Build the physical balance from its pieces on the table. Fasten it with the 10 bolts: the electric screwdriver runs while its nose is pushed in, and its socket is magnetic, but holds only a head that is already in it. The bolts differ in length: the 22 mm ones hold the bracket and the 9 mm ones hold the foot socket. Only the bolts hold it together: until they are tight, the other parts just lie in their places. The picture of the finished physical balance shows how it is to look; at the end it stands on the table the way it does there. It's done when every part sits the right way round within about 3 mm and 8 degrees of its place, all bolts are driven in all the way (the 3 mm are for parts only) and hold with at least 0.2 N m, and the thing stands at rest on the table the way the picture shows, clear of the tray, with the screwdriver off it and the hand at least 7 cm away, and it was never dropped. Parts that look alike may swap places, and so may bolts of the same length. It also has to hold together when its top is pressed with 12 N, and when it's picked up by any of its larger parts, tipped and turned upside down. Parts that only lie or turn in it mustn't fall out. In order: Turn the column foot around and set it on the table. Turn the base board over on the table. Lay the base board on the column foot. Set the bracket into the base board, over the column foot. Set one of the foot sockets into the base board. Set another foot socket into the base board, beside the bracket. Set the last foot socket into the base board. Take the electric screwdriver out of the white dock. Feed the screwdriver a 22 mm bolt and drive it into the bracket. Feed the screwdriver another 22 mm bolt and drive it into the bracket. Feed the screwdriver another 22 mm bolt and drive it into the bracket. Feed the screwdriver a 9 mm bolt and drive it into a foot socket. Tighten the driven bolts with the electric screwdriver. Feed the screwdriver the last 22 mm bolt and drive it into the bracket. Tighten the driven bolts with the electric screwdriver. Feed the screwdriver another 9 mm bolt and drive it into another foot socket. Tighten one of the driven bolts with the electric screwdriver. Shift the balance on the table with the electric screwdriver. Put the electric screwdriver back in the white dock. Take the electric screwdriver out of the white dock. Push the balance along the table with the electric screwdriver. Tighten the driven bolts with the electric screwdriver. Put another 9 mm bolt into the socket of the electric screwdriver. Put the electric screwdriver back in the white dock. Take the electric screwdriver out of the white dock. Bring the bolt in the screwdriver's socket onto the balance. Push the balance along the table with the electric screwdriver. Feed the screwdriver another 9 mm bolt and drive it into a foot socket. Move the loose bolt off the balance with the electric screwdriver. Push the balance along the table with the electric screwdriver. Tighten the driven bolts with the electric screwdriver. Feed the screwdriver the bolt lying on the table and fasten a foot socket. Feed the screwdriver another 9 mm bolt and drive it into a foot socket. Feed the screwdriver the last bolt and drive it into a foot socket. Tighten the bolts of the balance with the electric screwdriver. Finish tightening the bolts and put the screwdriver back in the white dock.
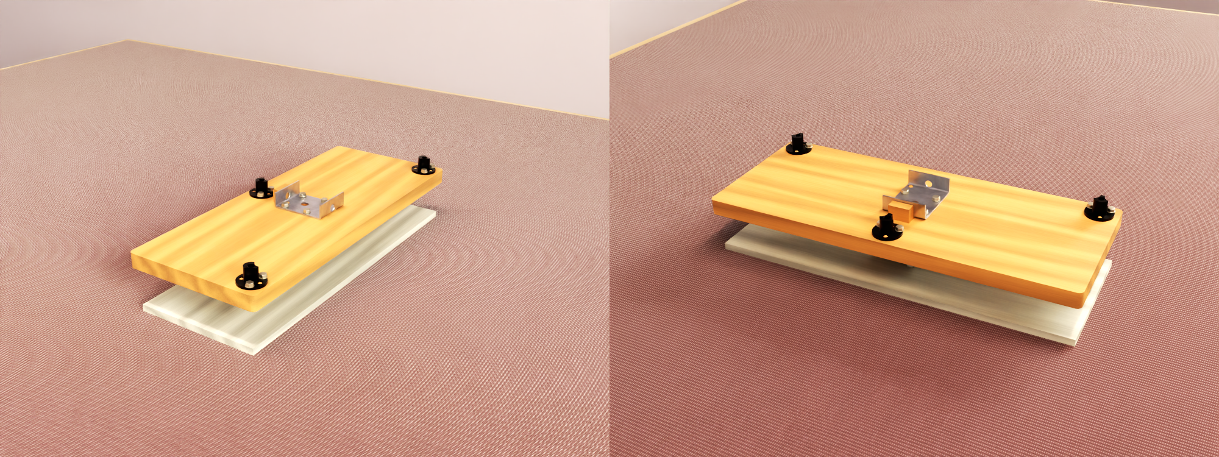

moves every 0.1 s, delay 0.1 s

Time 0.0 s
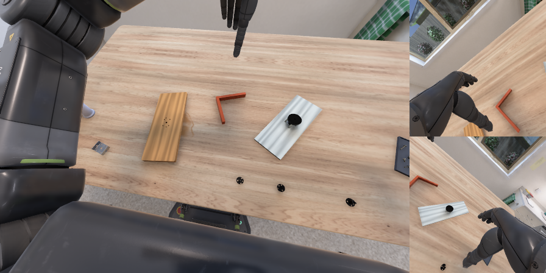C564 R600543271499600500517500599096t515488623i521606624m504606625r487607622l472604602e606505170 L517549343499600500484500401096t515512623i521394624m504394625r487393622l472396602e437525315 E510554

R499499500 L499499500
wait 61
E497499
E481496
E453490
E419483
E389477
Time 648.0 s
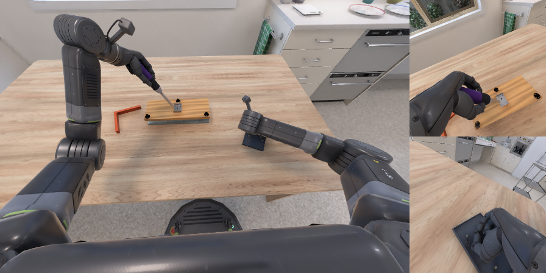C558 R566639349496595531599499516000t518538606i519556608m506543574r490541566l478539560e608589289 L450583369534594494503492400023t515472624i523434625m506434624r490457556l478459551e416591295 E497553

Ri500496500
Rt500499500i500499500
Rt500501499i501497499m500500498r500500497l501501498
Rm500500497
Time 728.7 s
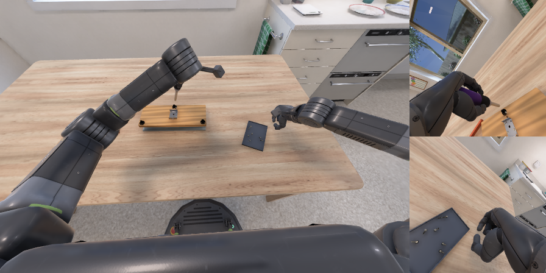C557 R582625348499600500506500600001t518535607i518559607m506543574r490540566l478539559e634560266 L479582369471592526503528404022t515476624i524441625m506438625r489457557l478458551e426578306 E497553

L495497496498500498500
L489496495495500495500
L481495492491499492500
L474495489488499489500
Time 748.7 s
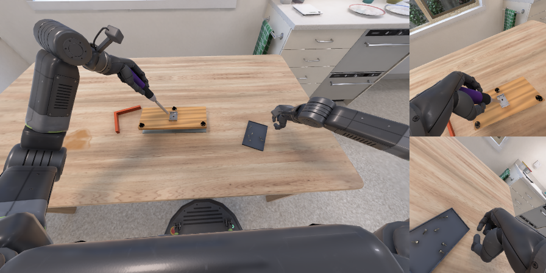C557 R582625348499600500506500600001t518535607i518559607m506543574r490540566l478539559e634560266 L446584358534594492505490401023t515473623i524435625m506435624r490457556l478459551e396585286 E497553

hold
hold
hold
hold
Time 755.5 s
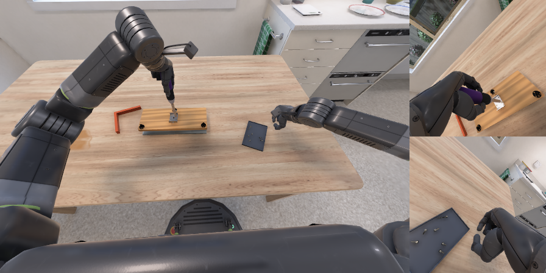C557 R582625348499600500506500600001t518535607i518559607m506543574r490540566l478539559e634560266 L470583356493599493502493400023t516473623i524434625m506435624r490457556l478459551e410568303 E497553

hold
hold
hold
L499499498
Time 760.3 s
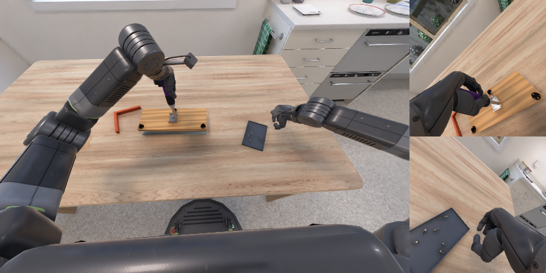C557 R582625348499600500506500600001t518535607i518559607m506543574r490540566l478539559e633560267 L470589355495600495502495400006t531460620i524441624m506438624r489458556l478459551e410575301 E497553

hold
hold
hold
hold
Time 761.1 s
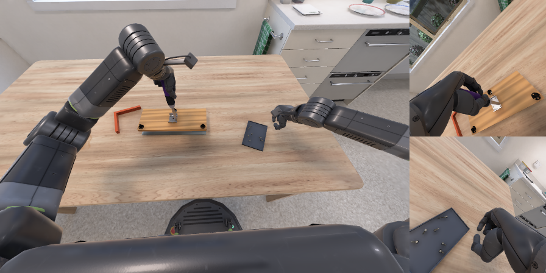C557 R582625348499600500506500600001t518535607i518559607m506543574r490540566l478539559e633560267 L470589355495600495502495400006t531460620i524441624m506437625r489458556l478459551e410575301 E497553

hold
hold
hold
hold
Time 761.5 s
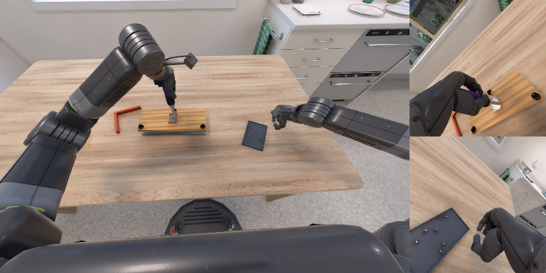C557 R582625348499600500506500600001t518535607i518559607m506543574r490540566l478539559e633560267 L470589355495600494502494400006t531460620i523441624m506437625r489457556l478459551e410575301 E497553

hold
hold
hold
hold
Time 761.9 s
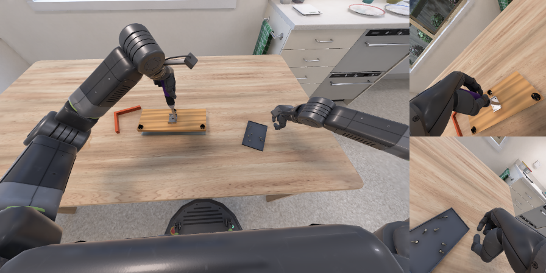C557 R582625348499600500506500600001t518535607i518559607m506543574r490540566l478539559e633560267 L470589355495600494502494400006t531460620i523441624m506437625r489457556l478459551e410575301 E497553

hold
hold
hold
hold
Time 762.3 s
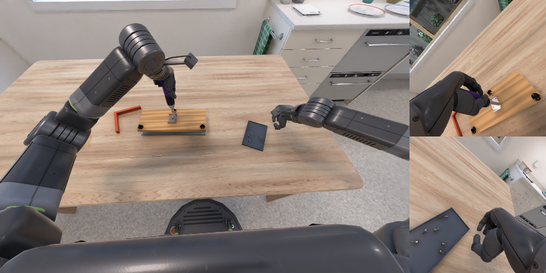C557 R582625348499600500506500600001t518535607i518559607m506543574r490540566l478539559e633560267 L470589355495600494502494400006t531460620i523441624m506437625r489457556l478459551e410575301 E497553

hold
Li499507498
hold
hold
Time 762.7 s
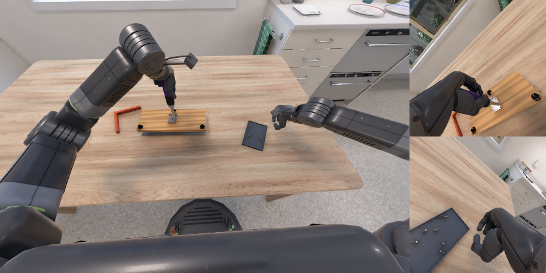C557 R582625348499600500506500600001t518535607i518559607m506543574r490540566l478539559e633560267 L470589355494600494502494400005t531460620i523441624m506438625r489457556l478459551e410575301 E497553

hold
Lt488489496
hold
hold
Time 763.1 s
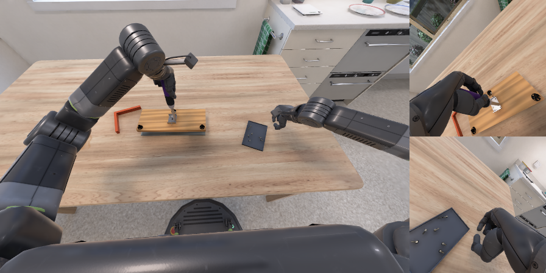C557 R582625348499600500506500600001t518535607i518559607m506543574r490540566l478539559e633560267 L470589355494600494502494400005t531460620i524442624m506438625r489457556l478459551e410575301 E497553

Lt488486495i498509497m499514494
hold
hold
hold
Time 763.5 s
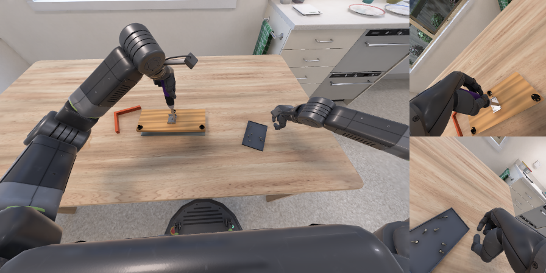C557 R582625348499600500506500600001t518535607i518559607m506543574r490540566l478539559e633560267 L470589355494600494502494400004t531460620i523442624m505438624r489457556l478459551e410575301 E497553

hold
hold
hold
hold
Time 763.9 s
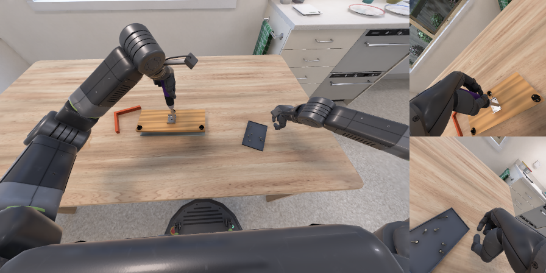C557 R582625348499600500506500600001t518535607i518559607m506543574r490540566l478539559e633560267 L470589355494600494502494400004t531459620i523443624m505438624r489457556l478459551e410575301 E497553

hold
hold
hold
hold
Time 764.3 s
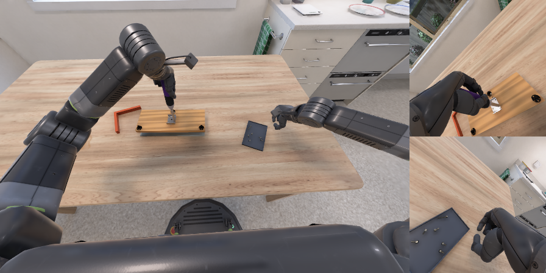C557 R582625348499600500506500600001t518535607i518559607m506543574r490540566l478539559e633560267 L470589355494600494502494400003t531459620i523443624m505439624r489457556l478459551e410575301 E497553

hold
Lt489487496
hold
hold
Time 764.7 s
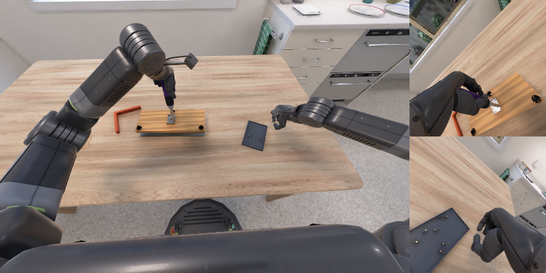C557 R582625348499600500506500600001t518535607i518559607m506543574r490540566l478539559e633560267 L470589355494600494502494400003t531459620i523443624m505439624r489457556l478459551e410575301 E497553

Lt489487495
hold
hold
hold
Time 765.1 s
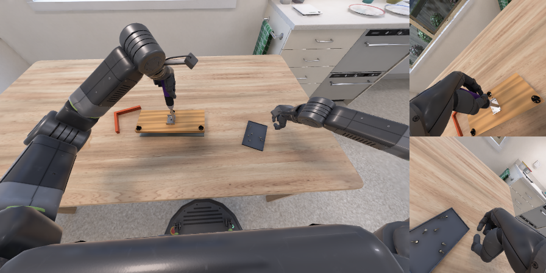C557 R582625348499600500506500600001t518535607i518559607m506543574r490540566l478539559e633560267 L470589355494600494502494400002t531458620i523443624m505439624r489458556l478459551e410575301 E497553

hold
hold
hold
hold
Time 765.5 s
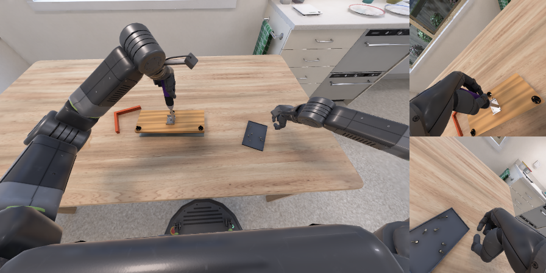C557 R582625348499600500506500600001t518535607i518559607m506543574r490540566l478539559e633560267 L470589355494600494502494400001t530458620i523444624m505439624r489457556l478459551e410575302 E497553

hold
hold
hold
hold
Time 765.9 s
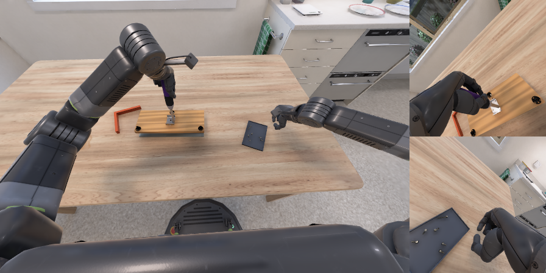C557 R582625348499600500506500600001t518535607i518559607m506543574r490540566l478539559e633560267 L470589355494600494502494400001t530458620i523444624m505439624r489457556l478459551e410575302 E497553

Lt490488496
L498502498
hold
hold
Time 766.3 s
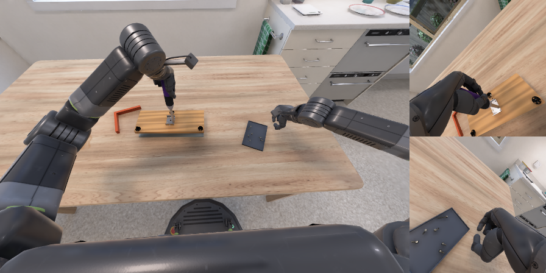C557 R582625348499600500506500600001t518535607i518559607m506543574r490540566l478539559e633560267 L470589355494600494502494400001t530458620i523444624m505440624r489457556l478459551e410575302 E497553

Li499506498
hold
hold
hold
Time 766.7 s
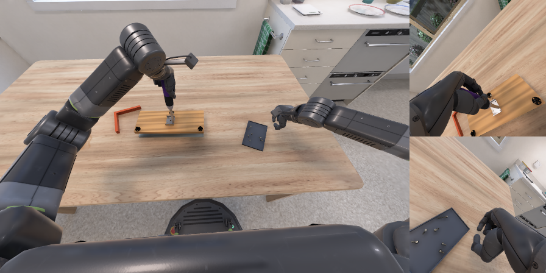C557 R582625348499600500506500600001t518535607i518559607m506543574r490540566l478539559e633560267 L470589355494600494502494400001t530458620i523445624m505440624r489457556l478459551e410575302 E497553

Lt491488495
hold
hold
hold
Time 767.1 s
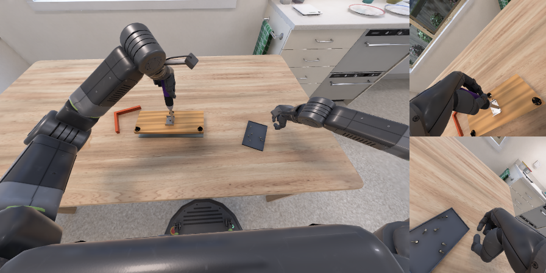C557 R582625348499600500506500600001t518535607i518559607m506543574r490540566l478539559e633560267 L470589355493600493502494400000t530458620i523445624m505440624r489457556l478459551e410575302 E497553

hold
hold
hold
hold
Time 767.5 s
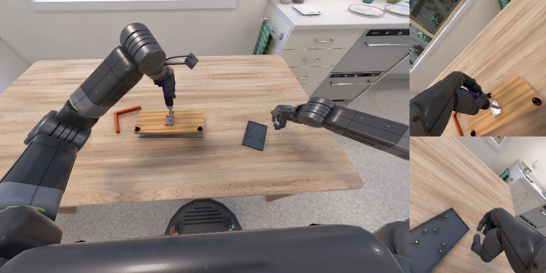C557 R582625348499600500506500600001t518535607i518559607m506543574r490540566l478539559e633560267 L470589355493600493502494400000t530458620i523445624m505440624r489457556l478459551e410575302 E497553

hold
L498503498t493490497i499504498m500510496
Lt497496499i500502499m500504498
L498501498t500501500i500499500m500499500r500500499
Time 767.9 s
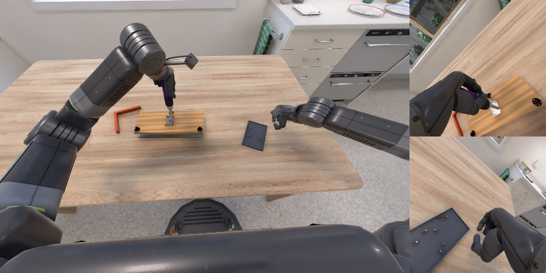C557 R582625348499600500506500600001t518535607i518559607m506543574r490540566l478539559e634560267 L470589355493600493502494400000t530458620i523445624m505440624r489457556l478459551e410575302 E497553

L496499493i500499500r500500499e494495499
L493498487499499500500t498502500i500498500m500498500r500499500e488490497
L493499487t498502500i500498500m500498500r501500500e487488497
L495500493t497505501i500496500m500497500
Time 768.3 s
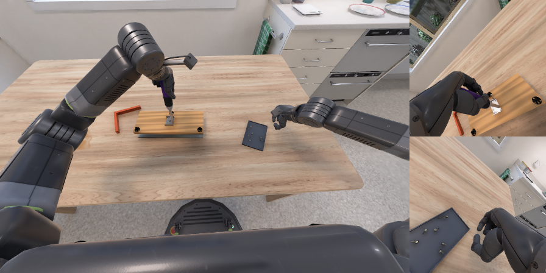C557 R582625348499600500506500600001t518535607i518559607m506543574r490540566l478539559e633560266 L469588353493600493502493400005t533459620i524442624m505437625r489457556l478459551e408573301 E497553

L498501498t492514504i500490501m500493500r501501502l500501501e497491500
L499502499t490519505i500488501m501492500r501502508l501502505
L499502499t482519503m501496500r501502507l501501504e498493500
L499503500499500500500t482513501i500498500r500501506
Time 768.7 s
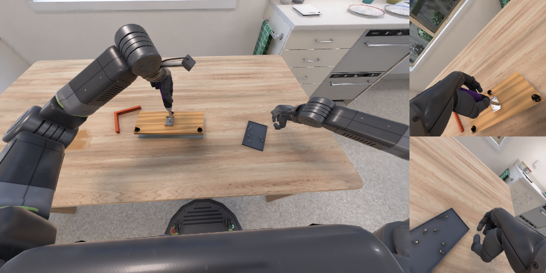C557 R582625348499600500506500600001t518535607i518559607m506543574r490540566l478539559e634560267 L468588352493600493503493400027t527473623i524431625m506430625r490459558l478460553e405570301 E497553

Lt484507499r500500507l501501503
Lt490503499r500500507
Lt495500499r500500507l500501503
L499502498t499498500
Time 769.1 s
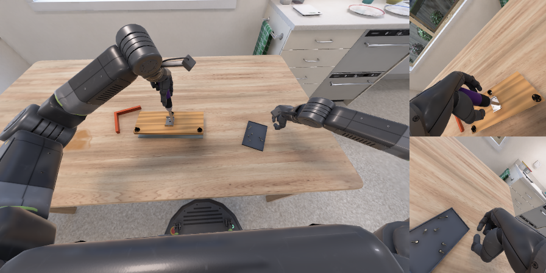C557 R582625348499600500506500600001t518535607i518559607m506543574r490540566l478539559e634560267 L468589352493599492503492400041t507485624i524429625m506429625r490460567l479461557e405569301 E497553

Lt502496501r500500503
Lt504495501r500500502l500500501
Lt505495501r500501500
L499501499t505495500
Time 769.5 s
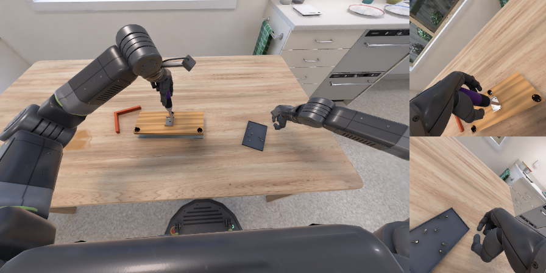C557 R582625348499600500506500600001t518535607i518559607m506543574r490540566l478539559e634560267 L468589352493599492503492400038t509482624i524429625m506429625r490460572l479461559e405569301 E497553

Lt505495500r501501499
Lr500499496
L499501498t502494499i500502500m500502500r500499495l500499499
Lt502489498i499505499m500504499l501499498
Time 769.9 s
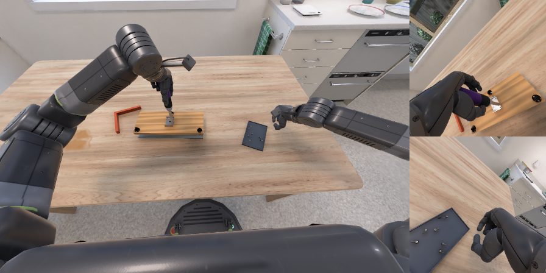C557 R582625348499600500506500600001t518535607i518559607m506543574r490540566l478539559e634560267 L468589352493599492503492400034t514478624i524429625m506429625r490461570l479461560e405569301 E497553

L499501498t502481495i499508498m500508498r500500497l501500497
L499501498t503476493i499510498m500509497r500500497l501500497
Li499507498r500500497
Lt502475492i499507498m499508497r500500497l500500498
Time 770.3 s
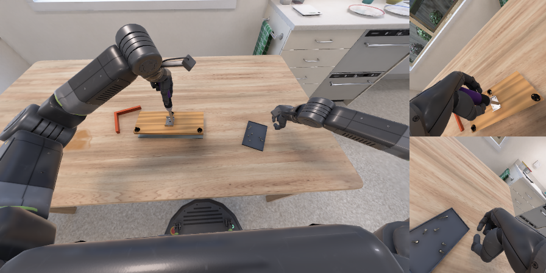C557 R582625348499600500506500600001t518535607i518559607m506543574r490540566l478539559e634560267 L468588352493599492503492400024t515474624i523436624m506435624r490460566l479461557e405569301 E497553

Lr500500497l500500498
Lr500500497l500500498
Lr500500497l500499498
Lr500500497l500499498
